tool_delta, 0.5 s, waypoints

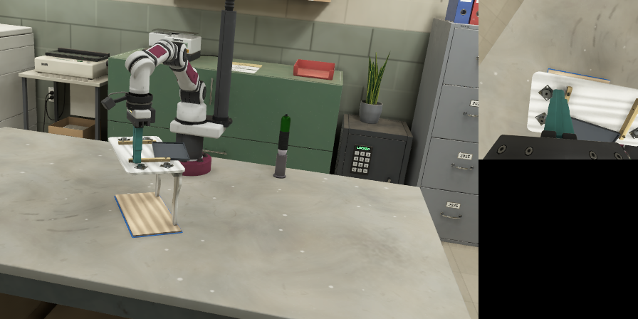R -229 460 1307, 0 100 0, -47 0 89, 0. Camera 669, 3 32 95, 100 -9 0

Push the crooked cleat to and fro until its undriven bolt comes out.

R500500502500500500512
